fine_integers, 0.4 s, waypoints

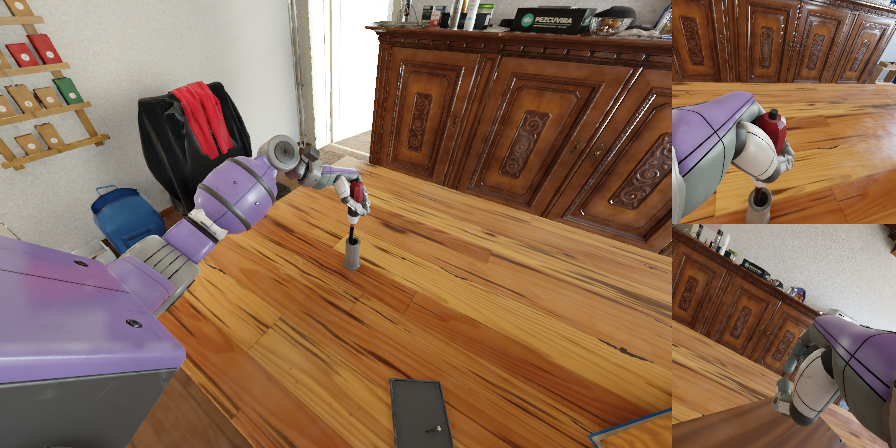R 539 -350 303, 51 13 -85, 86 0 51, 1, tips 18 35 107, 18 59 108, 6 43 74, -10 40 66. L 586 277 199, 0 -67 -74, -100 0 0, 0, tips 14 -42 122, 19 -50 124, 6 -48 123, -10 -43 56. Base. Head 35 40. Camera 155 49 565, 62 44 -65, 58 -81 0
53868,-34994,30263,19265,19917,6671,133,1764,3489,10659,1824,5920,10776,587,4324,7387,-1002,3986,6592,58558,27700,19948,17903,-17935,6935,0,1416,-4174,12187,1864,-4982,12396,605,-4806,12326,-1021,-4343,5611,0,0,0,6181,7011

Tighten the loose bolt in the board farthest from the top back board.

53866,-35023,30286,19265,19917,6673,153,1765,3542,10567,1882,5960,10778,623,4337,7372,-1002,3978,6592,58569,27714,23602,17910,-17952,6921,0,1970,-7018,10681,1919,-3430,11668,427,-3464,11476,-1026,-4208,5622,-14,-34,-4,6170,7014
